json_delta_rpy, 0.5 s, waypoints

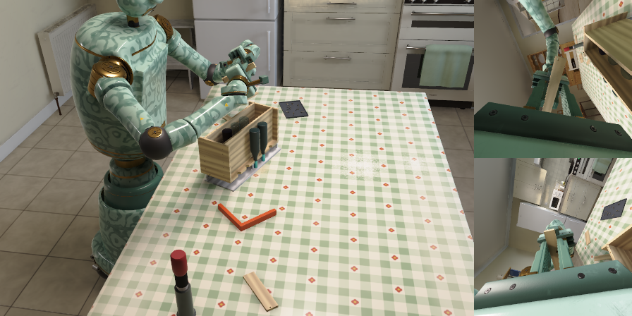R 489 -17 1092, 2 100 0, 50 -1 -87, 18. L 453 3 1070, -1 -100 1, 50 -2 -87, 33. Base. Camera 764 -1536 1723, -17 83 -54, 98 18 -4

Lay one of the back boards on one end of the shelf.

{"right": {"grip": 0.13}, "left": {"position": {"x": -0.3, "y": -0.6, "z": 0.0}, "rotation": {"roll": 0.0, "pitch": 0.0, "yaw": 0.4}, "grip": 0.13}}
